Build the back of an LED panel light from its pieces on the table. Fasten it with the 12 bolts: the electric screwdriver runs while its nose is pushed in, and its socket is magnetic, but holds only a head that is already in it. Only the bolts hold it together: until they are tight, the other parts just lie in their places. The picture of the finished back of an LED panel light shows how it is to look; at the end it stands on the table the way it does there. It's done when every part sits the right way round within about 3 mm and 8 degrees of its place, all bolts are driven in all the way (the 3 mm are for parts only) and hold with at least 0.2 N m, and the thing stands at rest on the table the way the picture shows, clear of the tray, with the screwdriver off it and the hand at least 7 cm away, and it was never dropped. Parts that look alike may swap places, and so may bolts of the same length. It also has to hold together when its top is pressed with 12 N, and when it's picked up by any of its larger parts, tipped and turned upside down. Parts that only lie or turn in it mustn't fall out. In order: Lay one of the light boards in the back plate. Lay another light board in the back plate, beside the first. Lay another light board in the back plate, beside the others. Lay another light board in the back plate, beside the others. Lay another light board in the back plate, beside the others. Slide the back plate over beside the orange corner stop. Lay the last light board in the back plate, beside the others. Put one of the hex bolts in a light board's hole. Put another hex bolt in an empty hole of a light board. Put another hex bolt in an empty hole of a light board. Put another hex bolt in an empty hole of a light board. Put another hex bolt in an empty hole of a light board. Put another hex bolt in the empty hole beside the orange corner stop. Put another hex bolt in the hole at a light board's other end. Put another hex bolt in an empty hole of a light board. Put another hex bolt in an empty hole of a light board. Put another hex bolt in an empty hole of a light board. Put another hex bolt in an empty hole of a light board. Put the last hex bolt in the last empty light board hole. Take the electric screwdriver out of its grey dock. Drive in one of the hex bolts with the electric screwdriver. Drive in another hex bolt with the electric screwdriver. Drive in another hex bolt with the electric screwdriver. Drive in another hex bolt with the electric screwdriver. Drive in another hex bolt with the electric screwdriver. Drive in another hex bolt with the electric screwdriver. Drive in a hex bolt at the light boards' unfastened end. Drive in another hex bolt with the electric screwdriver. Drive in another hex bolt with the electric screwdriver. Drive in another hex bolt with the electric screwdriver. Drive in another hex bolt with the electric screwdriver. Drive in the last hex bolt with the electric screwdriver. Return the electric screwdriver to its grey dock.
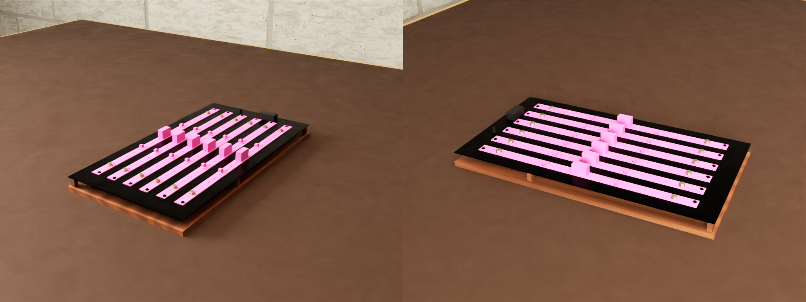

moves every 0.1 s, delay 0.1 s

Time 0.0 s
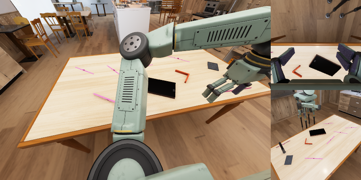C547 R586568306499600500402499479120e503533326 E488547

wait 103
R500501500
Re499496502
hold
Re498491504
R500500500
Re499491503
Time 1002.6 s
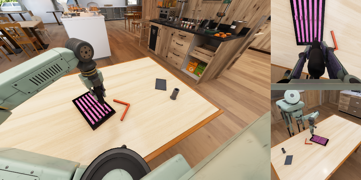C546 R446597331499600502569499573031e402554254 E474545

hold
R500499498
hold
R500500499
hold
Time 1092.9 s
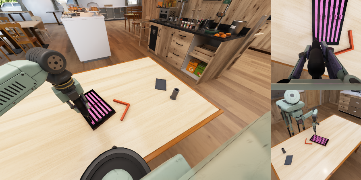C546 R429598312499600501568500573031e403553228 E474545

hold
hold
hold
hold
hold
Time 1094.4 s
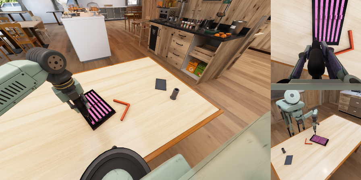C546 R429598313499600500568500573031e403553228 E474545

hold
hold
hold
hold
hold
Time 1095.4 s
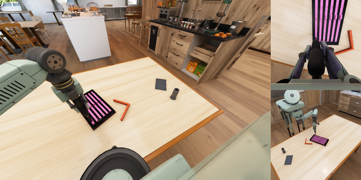C546 R429597313499600501568500573031e403553228 E474545

R505495496
R506496495
R504498497
hold
hold
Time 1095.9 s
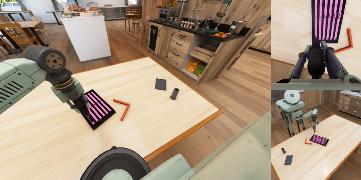C546 R431596311499600501568500573031e404552226 E474545

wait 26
R499499500
R498499501
R497499501
R496500502
R496500502
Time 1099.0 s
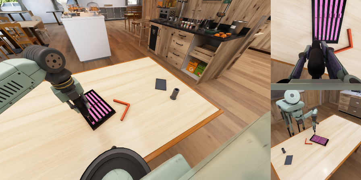C546 R430596311500600501568500573031e404552227 E474545

R496499501
hold
R499499500
hold
hold
hold
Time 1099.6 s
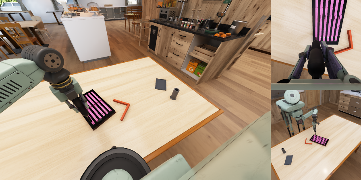C546 R429596312500600501568500573031e404553227 E474545

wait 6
R501500500
R501501501
hold
R500500500
R500500500
R500501500
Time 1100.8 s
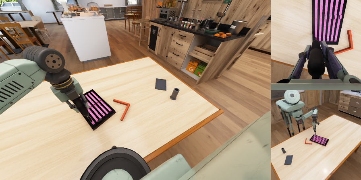C546 R429597312500600501568500573031e404553227 E474545

hold
hold
hold
hold
hold
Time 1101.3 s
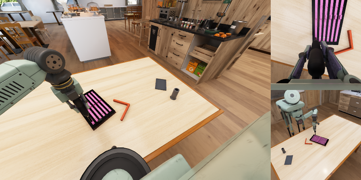C546 R429597312499600501568500573031e404553227 E474545

hold
hold
hold
hold
hold
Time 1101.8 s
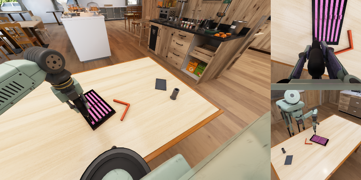C546 R429597312499600501568500573031e404553227 E474545

hold
R501499501
hold
R500499501
hold
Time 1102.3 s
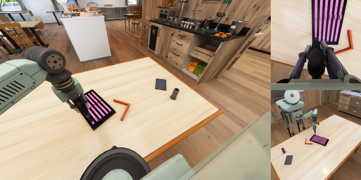C546 R429597312499600501568500573031e404553227 E474545

hold
R500499501
hold
R499499501
R499499501
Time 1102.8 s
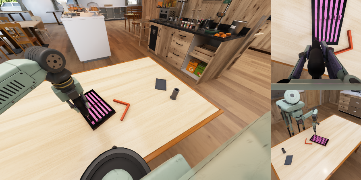C546 R429597313500600501568500573031e403553228 E474545

hold
R500499501
hold
R500500499
hold
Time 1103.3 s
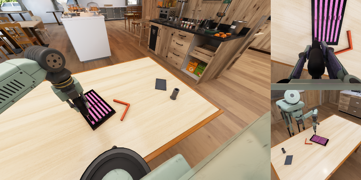C546 R429597313500600501568499573031e403553228 E474545

R500500499
hold
hold
hold
hold
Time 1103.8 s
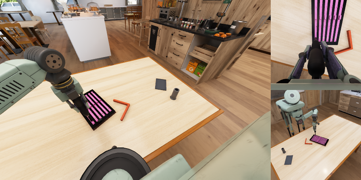C546 R429597313500600501568499573031e403553228 E474545

hold
hold
hold
hold
hold
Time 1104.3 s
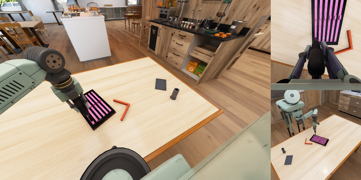C546 R429597313500600501568499573031e403553227 E474545

hold
R500500500
R501500500
hold
R500500501
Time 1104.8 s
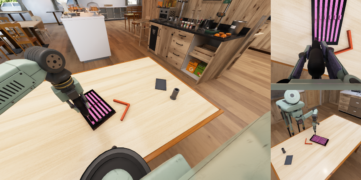C546 R429597313500600501568499573031e403553228 E474545

hold
R499500501
R499500500
R498500500
hold
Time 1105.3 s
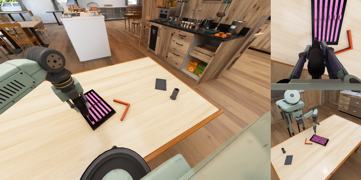C546 R429597313500600501568499573031e403553228 E474545

R499500499
hold
R501499499
R502499500
hold
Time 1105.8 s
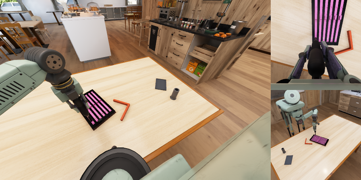C546 R429597313499600501568500573031e403553227 E474545

hold
R500499500
R499499500
hold
hold
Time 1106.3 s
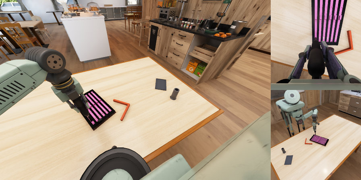C546 R429597313500600501568500573031e403553228 E474545

hold
hold
hold
hold
hold
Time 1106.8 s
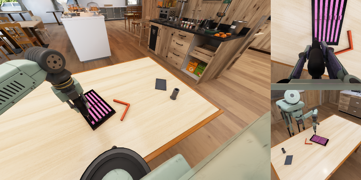C546 R429597313500600501568500573031e403553228 E474545

hold
hold
hold
hold
hold
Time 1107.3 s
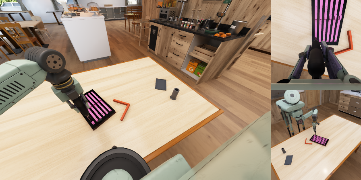C546 R429597313500600501568500573031e403553228 E474545

R501501500
R501502500
R501504500
R500505500
R500505500
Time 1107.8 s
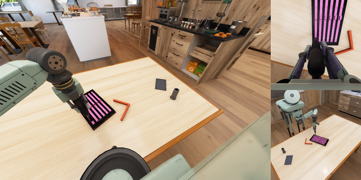C546 R429598313499600501568500573031e403553228 E474545

hold
hold
hold
hold
R500504501
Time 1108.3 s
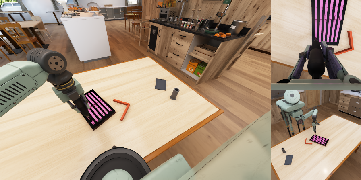C546 R429598313499600501568500573031e403553228 E474545

hold
R500504500
hold
R500504500
hold
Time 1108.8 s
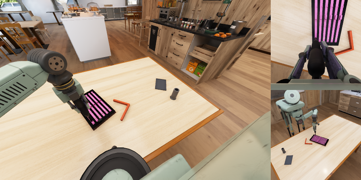C546 R429599313499600501568500573031e403553228 E474545

R500504500
hold
R500504499
R500504500
R500505500
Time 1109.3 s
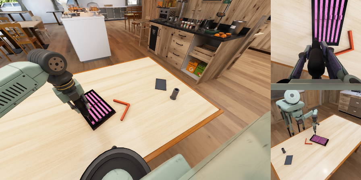C546 R429599313499600501568500573031e403554227 E474545

R500505501
hold
hold
hold
R500505500
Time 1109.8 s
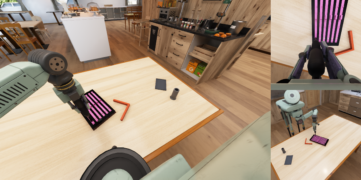C546 R429599313499600501568500573031e403554228 E474545

hold
hold
hold
R500504500
hold
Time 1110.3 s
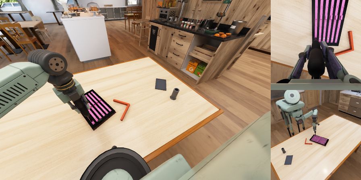C546 R429599313499600501568500573031e403554228 E474545

hold
hold
hold
hold
hold
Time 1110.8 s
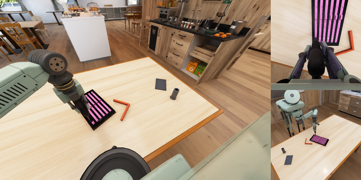C546 R429599313499600501568500573031e403554228 E474545

hold
hold
hold
hold
hold
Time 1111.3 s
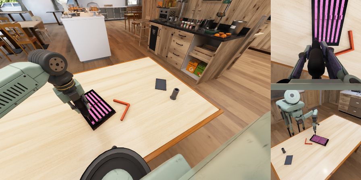C546 R429599313499600501568500573031e403554228 E474545

hold
hold
hold
hold
hold
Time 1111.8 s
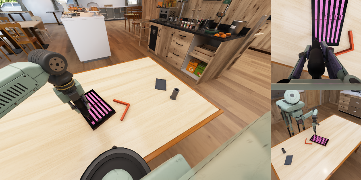C546 R429599313499600501568500573031e403554228 E474545

hold
hold
hold
hold
hold
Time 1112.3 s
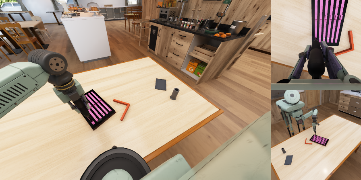C546 R429599313499600501568500573031e403554228 E474545

hold
hold
hold
hold
hold
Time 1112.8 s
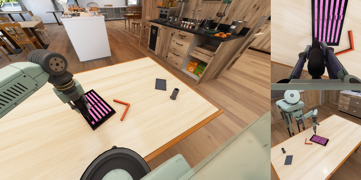C546 R429599313499600501568500573031e403554228 E474545

hold
hold
hold
hold
hold
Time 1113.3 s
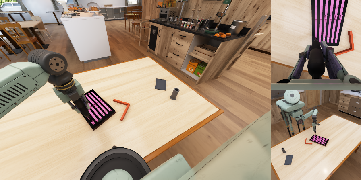C546 R429599313499600501568500573031e403554228 E474545

hold
hold
hold
hold
R500503500
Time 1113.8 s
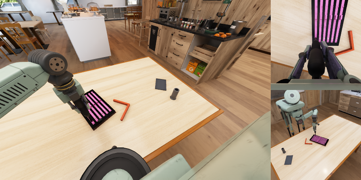C546 R429599313499600501568500573031e403554228 E474545

R500502500
R500501501499500499500
R498499502498500498500
R494499506495500494500
R489501510492500490500
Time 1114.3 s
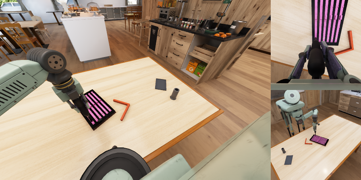C546 R428598314503600498568500573031e403553230 E474545

R485503514489500488500
R483505516488500487500e496504533
R483506516488500487500e499499533
R483507515489500487500e500500533
R486505512491500490500
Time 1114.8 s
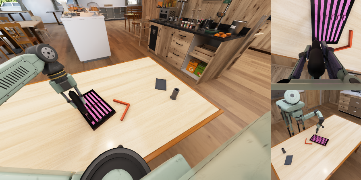C546 R419600322527593476568500573031e401555248 E474545

R490501509495500494500e502498519
R495496505498500498500e504491510
R497494502e504488504
R499496501
hold
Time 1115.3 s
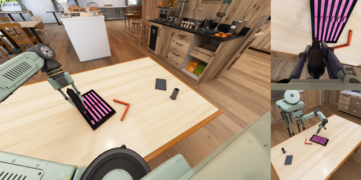C546 R416600325532590471568500573031e402553253 E474545

hold
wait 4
R499498500
R498494501
R496490504501500501500
R492486508503500503500
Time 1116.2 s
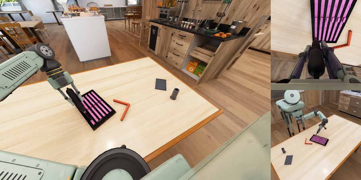C546 R416599325532590471568500573031e403551254 E474545

R489485512504500505500
R486487514505500506500
R484490516506501507500
R483492516507500507500
R482494516507500507500
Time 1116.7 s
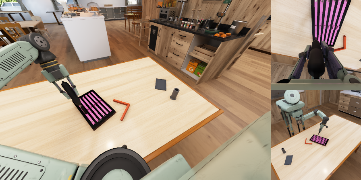C546 R409592332522595480568500573031e405548257 E474545

R482495516506500507500
R483496516506500507500
R484498516507500507500
R484500515507500507500
R483502515507500507500
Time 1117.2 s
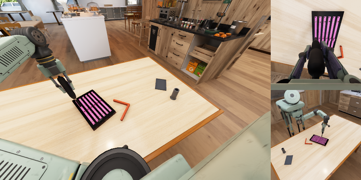C546 R399591341510599492568500573031e406546259 E474545

R485504513506500507500
R488507511505500505500
R492508508503500504500
R496507505
R499504502501500501500
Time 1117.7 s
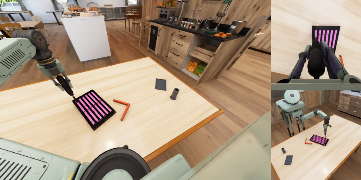C546 R393595347500600500568500573031e405548259 E474545

R500501500
hold
hold
hold
hold
R500499500
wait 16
R499499501
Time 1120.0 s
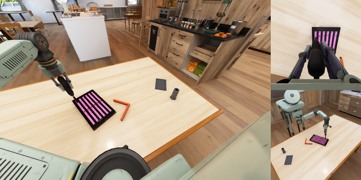C546 R393596347500600500568500573031e405548259 E474545

R498500503
R496500504
R495500503
R496499502
R497499501
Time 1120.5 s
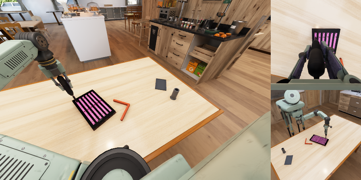C546 R391596349500600500568500573031e405549261 E474545

hold
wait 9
R500500500
hold
R501501500
R501501500
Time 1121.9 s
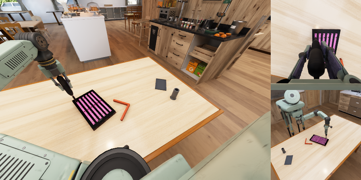C546 R390596349500600500568500573031e405549261 E474545

R500501500
hold
R500500501
hold
hold
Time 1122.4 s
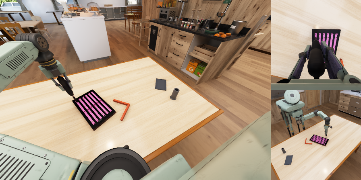C546 R391597349500600500568500573031e405549261 E474545

hold
hold
hold
hold
hold
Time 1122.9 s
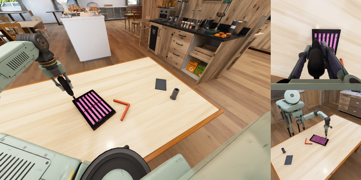C546 R391597349500600500568500573031e405549261 E474545

hold
hold
R500500500
hold
hold
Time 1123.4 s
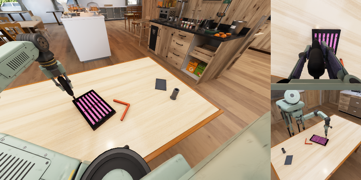C546 R391597349500600500568500573031e405549261 E474545

hold
hold
hold
hold
hold
